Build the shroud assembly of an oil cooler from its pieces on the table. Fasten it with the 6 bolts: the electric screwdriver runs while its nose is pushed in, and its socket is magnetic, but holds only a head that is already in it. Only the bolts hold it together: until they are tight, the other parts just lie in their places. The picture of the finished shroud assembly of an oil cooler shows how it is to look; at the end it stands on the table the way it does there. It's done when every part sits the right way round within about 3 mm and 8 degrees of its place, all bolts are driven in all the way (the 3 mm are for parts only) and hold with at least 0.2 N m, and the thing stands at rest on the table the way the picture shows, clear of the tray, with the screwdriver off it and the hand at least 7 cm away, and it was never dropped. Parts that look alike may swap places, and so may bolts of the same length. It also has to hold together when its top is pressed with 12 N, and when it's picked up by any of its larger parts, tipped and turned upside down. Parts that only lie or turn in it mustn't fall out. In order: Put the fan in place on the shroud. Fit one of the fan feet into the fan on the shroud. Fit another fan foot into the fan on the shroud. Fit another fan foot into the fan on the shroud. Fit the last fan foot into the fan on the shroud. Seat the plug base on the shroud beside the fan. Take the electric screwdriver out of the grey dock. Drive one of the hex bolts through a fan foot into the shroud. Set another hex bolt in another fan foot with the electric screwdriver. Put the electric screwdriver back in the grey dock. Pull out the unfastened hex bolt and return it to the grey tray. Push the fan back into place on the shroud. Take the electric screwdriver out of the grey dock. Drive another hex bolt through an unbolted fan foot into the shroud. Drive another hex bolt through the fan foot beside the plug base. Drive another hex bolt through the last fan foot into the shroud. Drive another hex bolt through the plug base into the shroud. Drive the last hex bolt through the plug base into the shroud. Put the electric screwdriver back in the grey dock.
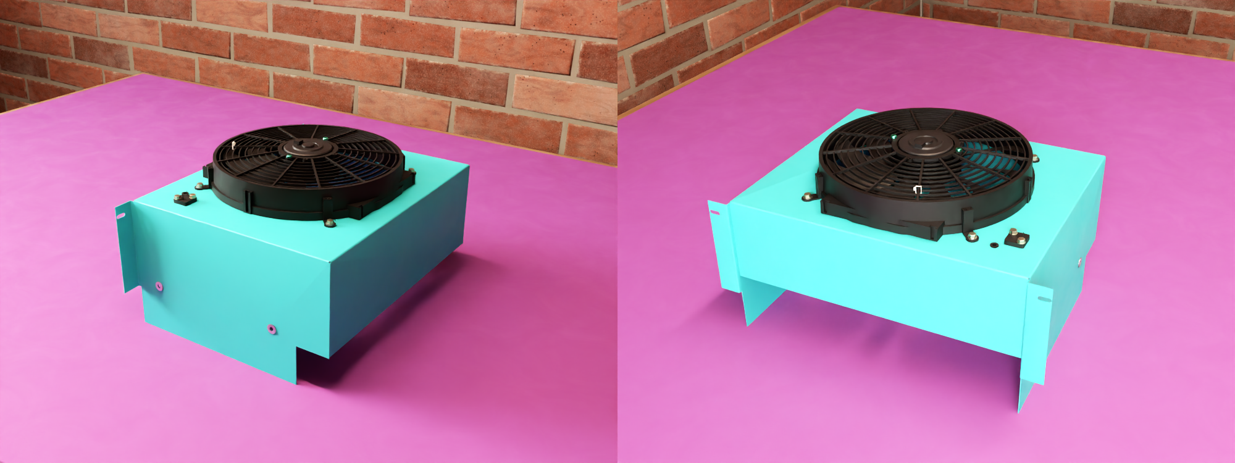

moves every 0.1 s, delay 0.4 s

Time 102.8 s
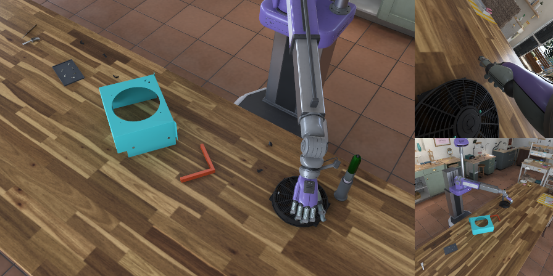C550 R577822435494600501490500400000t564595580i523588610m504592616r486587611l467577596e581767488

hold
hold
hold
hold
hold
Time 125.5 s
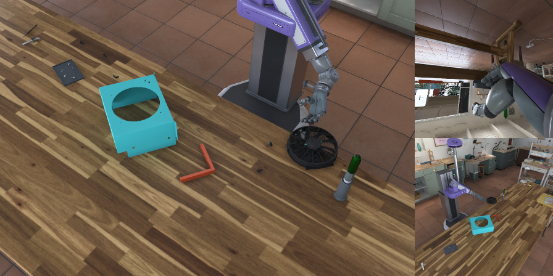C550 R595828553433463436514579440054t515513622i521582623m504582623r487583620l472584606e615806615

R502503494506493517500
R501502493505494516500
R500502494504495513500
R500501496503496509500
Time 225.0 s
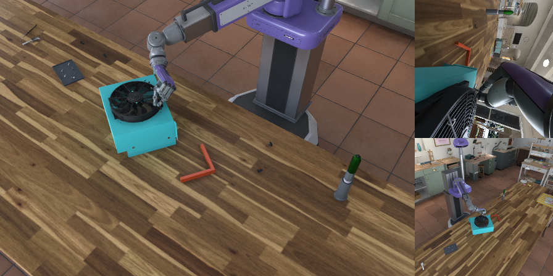C550 R451790532456560433582496443000t515540622i517554621m507533575r492529567l483531560e471755593

hold
hold
hold
Ri501495499
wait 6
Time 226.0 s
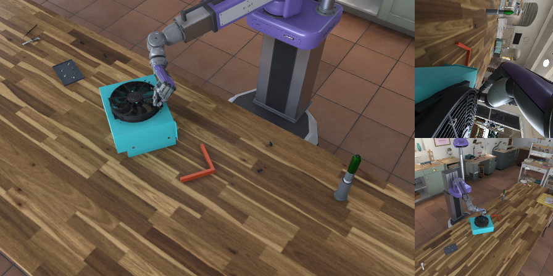C550 R451790532456560433582496443000t515540622i517554621m507533575r492529567l483531560e471755593

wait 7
Rt501508497i500496499r500500499
Rt500503499i500498500
Rt500499500i501500500r499500500l500500499
Ri500501500r499500500l500500499
Rt500499500r500500499l500500501
Ri499501500r501500500l500500501
Rt500498500i500502501
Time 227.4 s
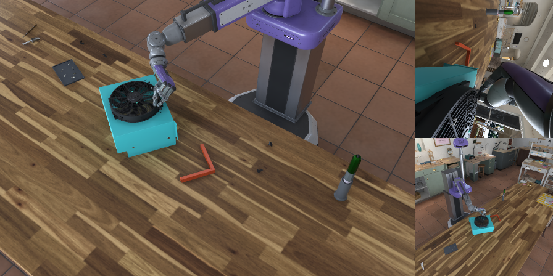C550 R451790532456560433582496443000t515539623i517555621m507533575r492529567l483531560e471755593

Rt500496500i500504501
Rt500497500m500501503r500500502l500500502
Rt500499499i499502500m500502507r499500503
Ri499501500m500503508r499502508l500501508
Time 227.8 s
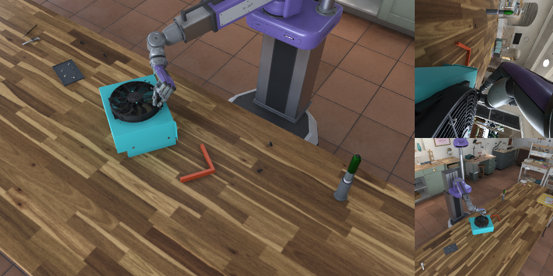C550 R451790532456560433582496443000t515538623i517556621m507533574r492529567l482530559e471755593

Rm500502508r499502508l500501508
hold
Rm500501504r500501503
Rl500501502
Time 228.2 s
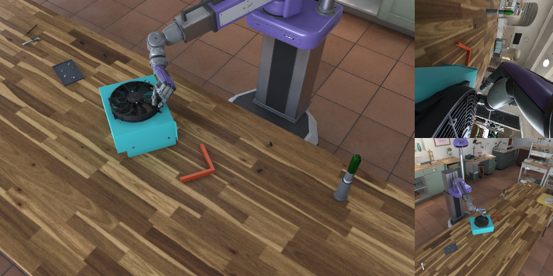C550 R451790532456560433582496443000t515535622i516559622m507534579r492529570l482530561e471755593

Rl500501502
hold
R501496500
R502491500
R502487500
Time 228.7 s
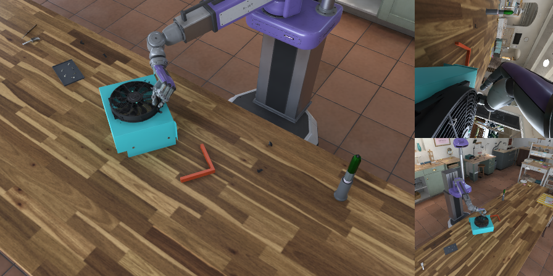C550 R451790532456560433582496443000t515535622i516560622m507536586r491531578l482532570e471755593

R502484500
R502488500
R501494500
hold
hold
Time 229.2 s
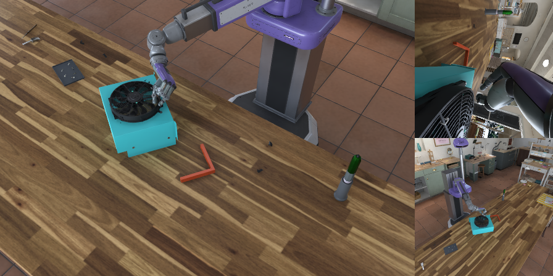C550 R451786532456560433582496443000t515535622i516560622m507536587r491531578l482532570e471751593

hold
hold
hold
hold
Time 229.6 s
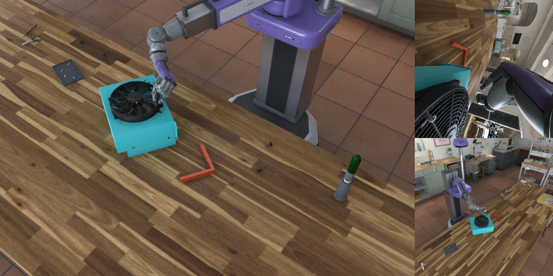C550 R452784532456560433582496443000t515535622i516560622m507536587r491531578l482532570e471750592

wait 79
R500499501t500495500i499505501
R496499508500501500500t500492500i499508501
R490499517500503500500
R482500528500505500500
R476501536500507500500
R473501541500508500500
R473502543500508501500t500501500i500499500
R473503543501508501500t500505500i500495499
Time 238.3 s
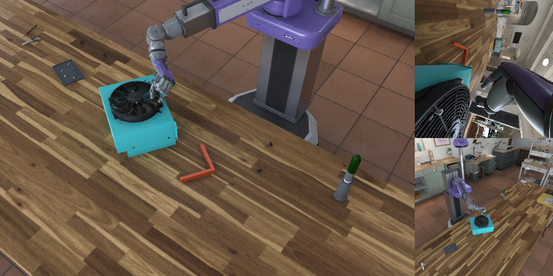C550 R449784536454560434580496441009t515528622i515567623m507536587r491531578l482532570e470750598

R473504543501508500500i501495499
R473505543501508500500t500504500
R473507543501508500500t500503500i500501500
R473509542501509501500
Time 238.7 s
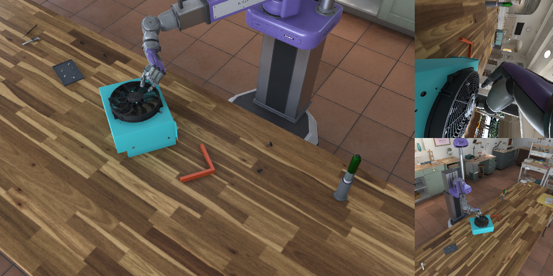C550 R438785554447559439574496432009t515528622i515567623m507536587r491531578l482532570e465751612

R473511542501509501500t500502500i500498500
R473511541501508500500t500502499i500503500
R473511541501508500500t501507498i501498500m500499497r500499497l501500498
R473512542501508500500t501511496i501493499m500498496r500499496l502499496
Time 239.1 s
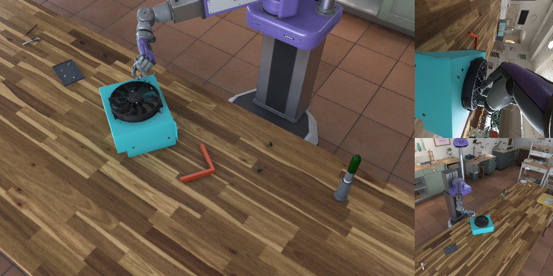C550 R426788572441560446565497424002t515533622i516563622m507536587r491531578l482532570e460753627

R475513541501508500500m500498496r500499496
R474514541501508500500t500507498i500494499m500498496r500499496l502499496
R474515541501508501500t499492503i499503500m500501503r500501503l500501502
R474515541502508500500i499504501m500501503r500501503l499502504
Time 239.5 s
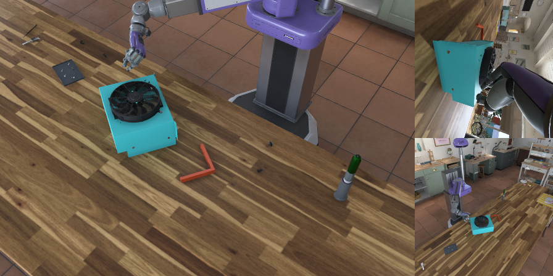C550 R414793590435560454556497417000t516538621i516563622m507536585r492531577l482532569e454757640

R474515540502508500500
R474516540501508500500m500501502r500500501
R474517540501508500500l500500501
R474518541501508500500l500500501
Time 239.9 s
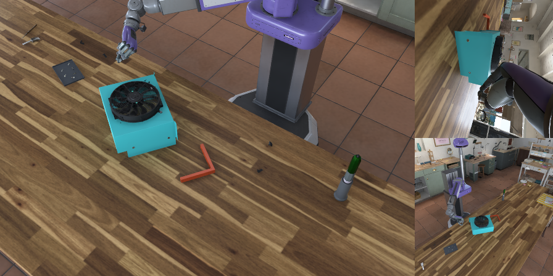C550 R403799608430560462547498412000t516539620i516558621m507535584r492531576l483531566e447762652

R475518540501508500500
R475519539501508500500l500500501
R476520538501509500500
R477523537501509500500
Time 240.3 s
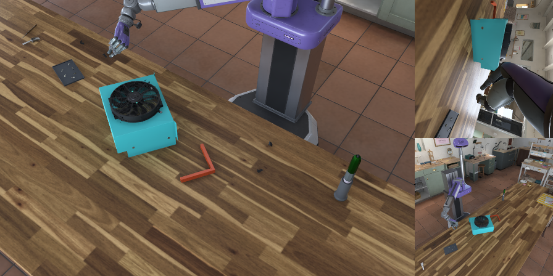C550 R392806625427561470537499407000t515535622i516561622m507536587r492531578l482533569e440768665

R478526535501509500500
R482525528500508499500
R488520518500506499500
R494513510
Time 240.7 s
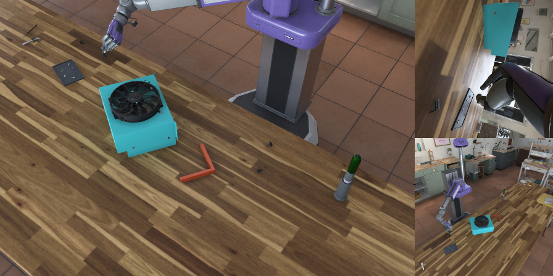C550 R381815642424562479526500403000t515535622i516561622m507536587r492531578l482532570e434776676

R498505504501502500500
R501500500
hold
hold
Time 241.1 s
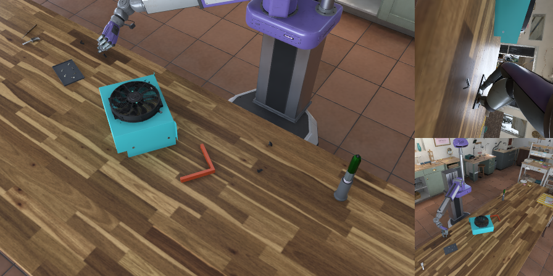C550 R374825653423562487517499401000t515535622i516561622m507536587r492531578l482532570e430784682

hold
hold
hold
hold
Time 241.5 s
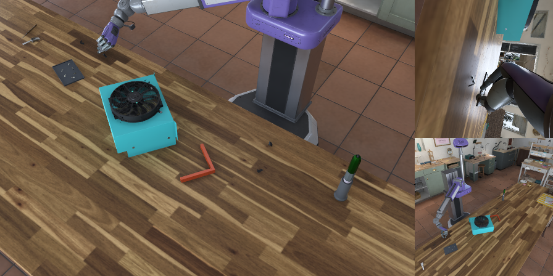C550 R374826653423563488515500401000t515535622i516561622m507536587r492531578l482532570e430784682

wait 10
R501503500
R503511500500499500500
R504514501
R505510502
R506503504
R506500505
R506499504
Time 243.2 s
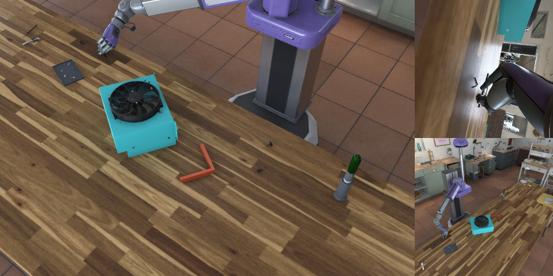C550 R375829653423563487516500401000t515535622i516561622m507536587r492531578l482532570e430787682

R507499502
R508499501
R508498500
R508498500
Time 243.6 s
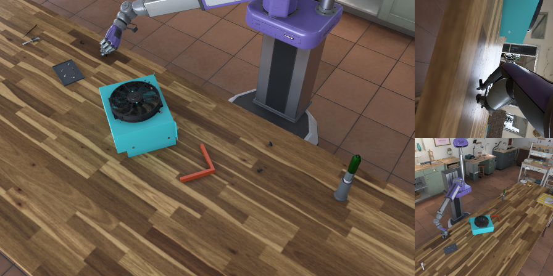C550 R377830655423563487516500401000t515535622i516561622m507536587r492531578l482532570e432788683

R508499501
R508500501
R507500501
R506499501
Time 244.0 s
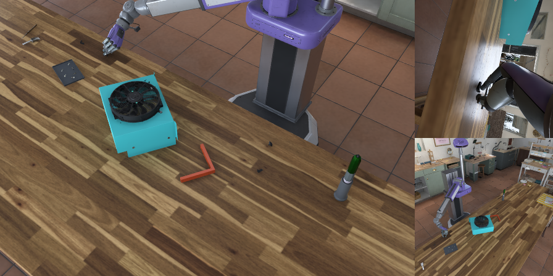C550 R380830655423563487516500401000t515535622i516561622m507536587r492531578l482532570e436788684

R505499501
R503498500
R500497500
R498496502
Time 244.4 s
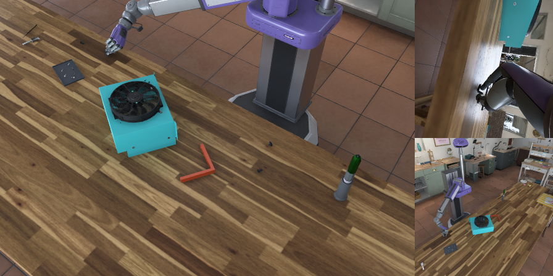C550 R383830656423563487516500401000t515535622i516561622m507536587r492531578l482532570e438788684

R497496504
R498497506
R499499507
R499501507
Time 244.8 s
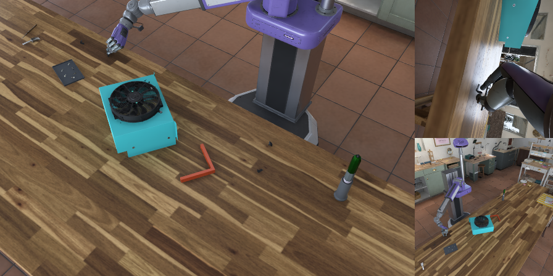C550 R383829656423563487516500401000t515535622i516561622m507536587r492531578l482532570e438787684

R499502506
R499502506
R499500506
R500496505
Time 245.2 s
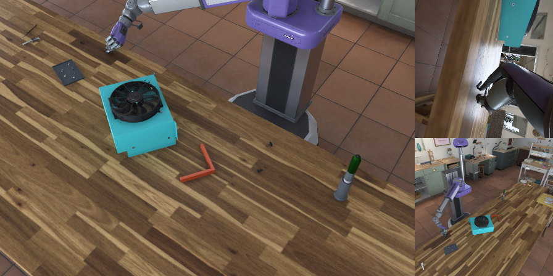C550 R382829659423563487516500401000t515535622i516561622m507536587r492531578l482532570e438787687

R501490502
R501488497
R502489491
R502493486
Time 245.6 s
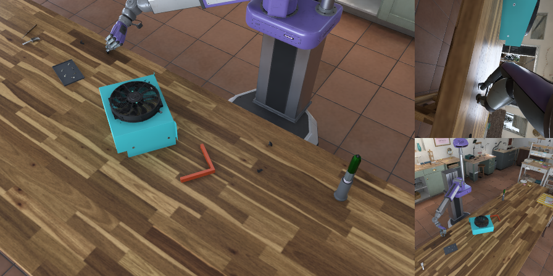C550 R382829662423563487516500401000t515535622i516561622m507536587r492531578l482532570e437787689

R503497484
R503499487
R502499492
hold
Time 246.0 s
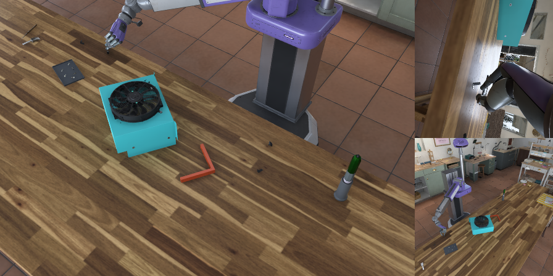C550 R382825659423563487516500401000t515535622i516561622m507536587r492531578l482532570e438784686

hold
hold
hold
hold
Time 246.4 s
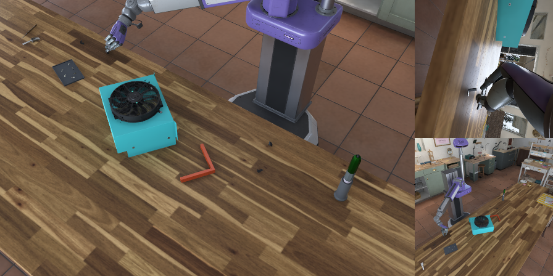C550 R383825655423563487516500401000t515535622i516561622m507536587r492531578l482532570e438783683

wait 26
R500500500500501500500
R500500499500504498500
R499501498500506497500
R500504498
R500507500
R500505502
R500502503
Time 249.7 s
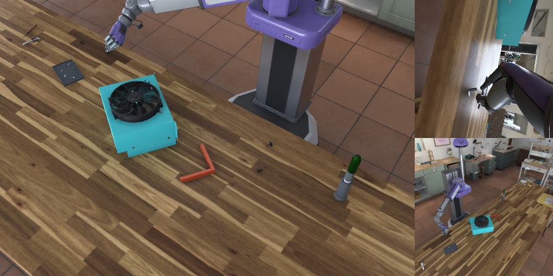C550 R383826655424564491512500401000t515535622i516561622m507536587r492531578l482532570e439783682

R500501503
hold
hold
hold
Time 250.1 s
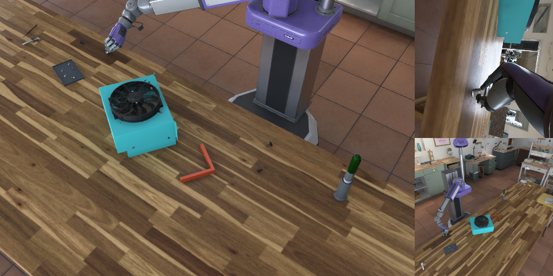C550 R382828656424565492511499401000t515535622i516561622m507536587r492531578l482532570e439785682

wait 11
Rt500503500i501497499
Rt500505500i501495499
Ri501497499
Rt500504500i499505501
Rt500504500i499503501
Rt500504500i499505501
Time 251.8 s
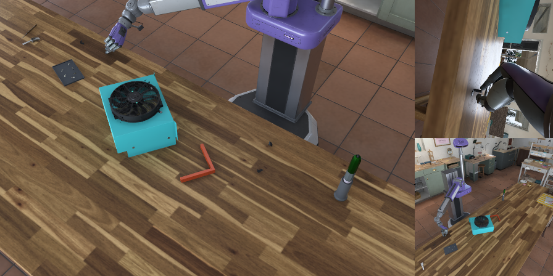C550 R382828656424565492511500401000t515536622i516559622m507536587r492531578l482532570e439785683

Rt500505500i500501500
Ri500497499
Ri500497499
Rt499504499i499503501
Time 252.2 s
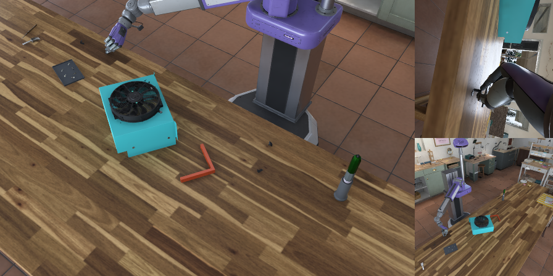C550 R382828656424565492511500401000t515540622i516561622m506537587r492531578l482532570e439785683

Ri499505501
hold
Ri500498500
Ri500496499
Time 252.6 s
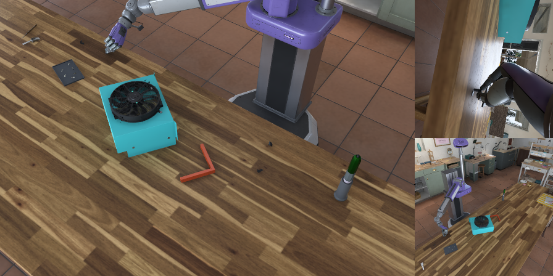C550 R382828656424565492511500401000t516540623i516559621m506538588r492531578l482532570e439785683

Ri501495499
hold
Ri499503501
hold
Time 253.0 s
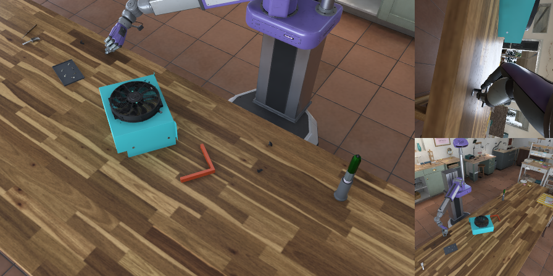C550 R382828656424565492511500401000t516540623i516562622m506538588r492531578l482532570e439785683

hold
Ri500498500
Ri501496499
Ri501495499
hold
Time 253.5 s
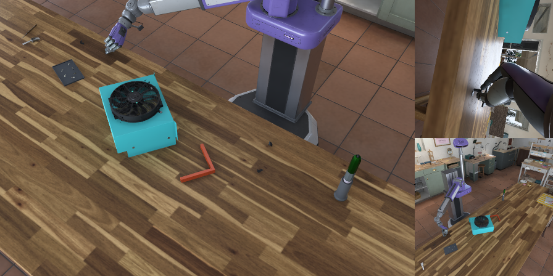C550 R382828656424565492511500401000t516540623i516563622m506538588r492531578l482532570e439785683

Ri499504501
hold
Ri499500500
Ri500496499
Ri501496499
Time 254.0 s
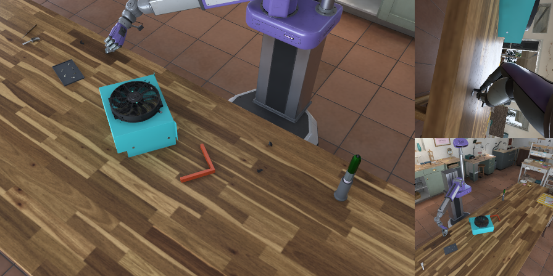C550 R382828656424565492511500401000t516540623i517558621m506538588r492531578l482532570e439785683

Ri500497499
Ri500499500
Ri499506501
Ri499505501
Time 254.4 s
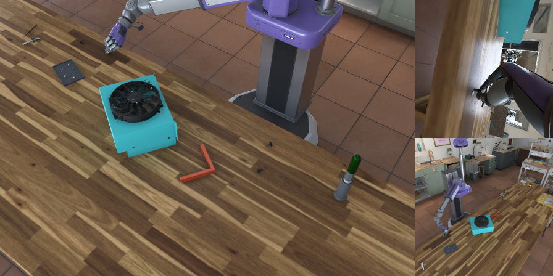C550 R382828656424565492511500401000t516540623i516559622m506538588r492531578l482532570e439785683

Ri500501500
Ri500496499
Ri500499500
Ri499503501
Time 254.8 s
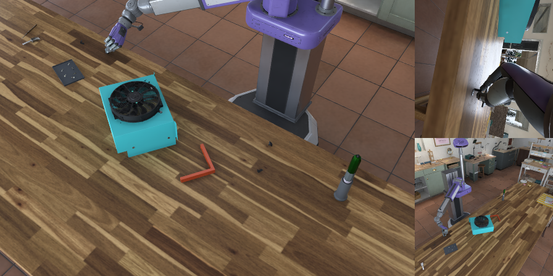C550 R382828656424565492511500401000t516540623i516561622m506538588r492531578l482532570e439785683

hold
Ri500498500
Ri501496499
Ri501495499
hold
Ri499505501
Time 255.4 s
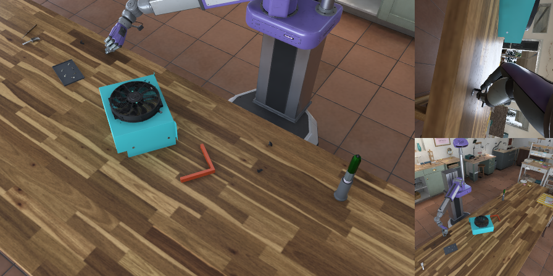C550 R382828656424565492511500401000t516540623i516563622m506538588r492531578l482532570e439785683

Ri499503501
Ri500498500
hold
Ri501496499
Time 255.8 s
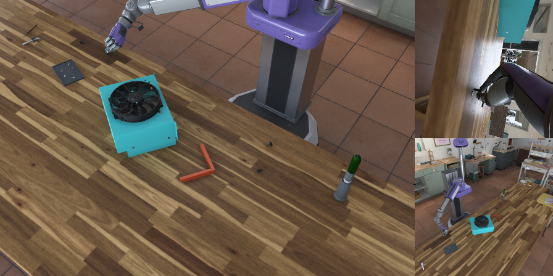C550 R382828656424565492511500401000t516540623i517558621m506538588r492531578l482532570e439785683

Ri501496499
Rt500503498i500501500
Rt500508496i500497499m500498498r500500499l501500500
Rt501512495i501493498m500498496r500499496l501499496
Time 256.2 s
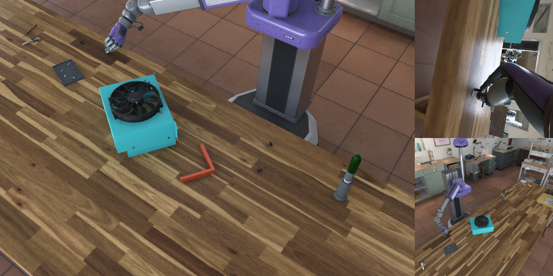C550 R382828656424565492511500401000t516540623i516558621m506538588r492531578l482532570e439785683

Rt500511496i501492498m500498496l502499496
R500498500m500498496r500499496l502499496
R500494500t499508497m500498496r500499496l502500496
R501490500t500510496i501495498m500498496r500499496l501499496
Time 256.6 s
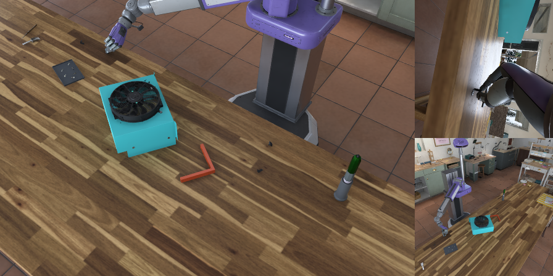C550 R382828656424565492511500401000t516542622i517557621m506537587r492531578l482532570e439785683

R501487500t500509497i501495498m500498496r500499496l501499496
R500501500i501494498m501498496r500499496l500499496
Rm501498496r500499496
Rm500498496r500499496l500500498
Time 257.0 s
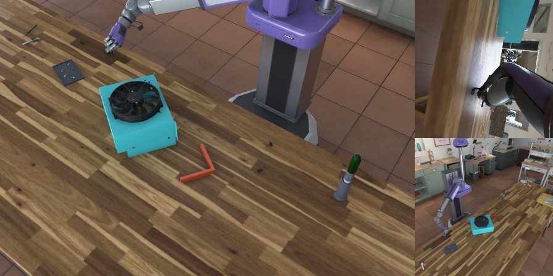C550 R382827656424565492511500401000t516544621i517552620m506537585r492530573l484531564e439784683

Rm500498496r500499496l500501498
Rt500507498i501497499r500500497l500501500
Rt499506498m501498496r500501499l500501502
Rt500507497i501496499r499501501l500500504
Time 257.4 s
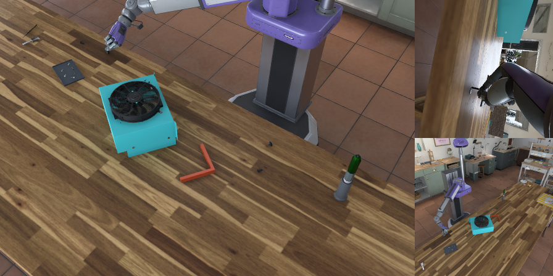C550 R382827656424565492511499401000t516544622i517552620m506537583r492529568l483530559e438784683

Rt500509496i501494498m500499496r499501499l501500502
Rr500500497l501500500
Rt499507497i500495498m500499496r500500497
Rm501499496l501500501
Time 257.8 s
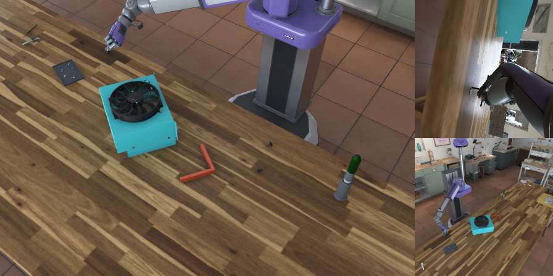C550 R382827656424565492511499401000t516544622i518552620m506537582r492529567l483531559e438784683

Rt500508497i501494498
Rm500499496r500501498l501500500
Rr500500497l500500499
Rm500499496
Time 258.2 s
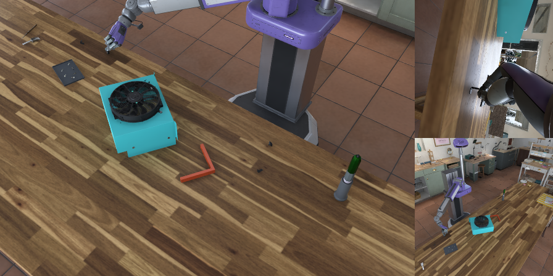C550 R382827656424565492511499401000t516545622i517552620m506537580r492529566l483531559e438784683

Rt500507497i501495498m501498497
Rt500506497m501498499r499501500l501500502
Rt500508497i501494498m500498499
Rm500498498r500501499l501500501
Rm500499497r500500498
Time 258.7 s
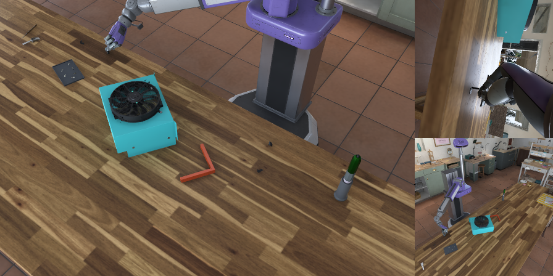C550 R382827656424565492511499401000t516545622i518552620m506536577r492529565l483531557e438784683

Rm501499496r500500497l501500499
hold
Rt500507497m500498498r499500498l500500501
Ri500495498r499500499
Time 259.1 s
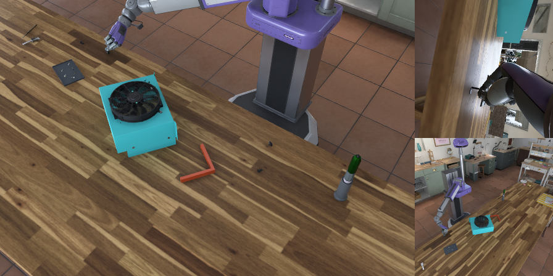C550 R382827656424565492511499401000t516545622i518552620m506535575r492529565l483531558e438784683

Rr499500500l501500502
Rt500509496i501494498m501498498
Rm501499497r500500499l501500501
Rr500500498l501500500
Rm500499496
